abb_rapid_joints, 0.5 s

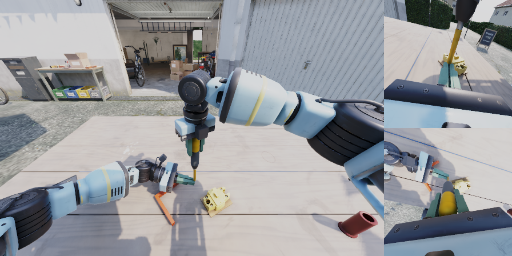R joints 128 11 -86 81 98 -97 42, 525 -10 250, 0 0 -100, 48 -88 0, 31. L joints 90 30 -90 73 -15 50 -108, 527 0 71, -13 -98 -15, -99 13 0, 2. Torso joints 388. Base. Camera 210 0 550, 83 0 -56, 0 -100 0
T_ROB_R: MoveAbsJ [127.6,11.0,-85.9,80.6,98.1,-97.4,41.7], vmax, fine, tool0;
T_ROB_R: g_MoveTo 30.8;
T_ROB_L: MoveAbsJ [90.4,29.7,-89.7,72.6,-15.2,50.4,-108.3], vmax, fine, tool0;
T_ROB_L: g_MoveTo 1.9;
Set_torso [388.3];
Set_base [0.0,0.0,0.0];

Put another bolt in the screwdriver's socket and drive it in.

T_ROB_R: MoveAbsJ [127.7,11.1,-85.8,80.6,98.1,-97.4,41.8], vmax, fine, tool0;
T_ROB_R: g_MoveTo 0.5;
T_ROB_L: MoveAbsJ [90.4,29.8,-89.6,72.8,-15.1,50.2,-108.2], vmax, fine, tool0;
T_ROB_L: g_MoveTo 0.1;
Set_base [0.0,0.1,0.0];
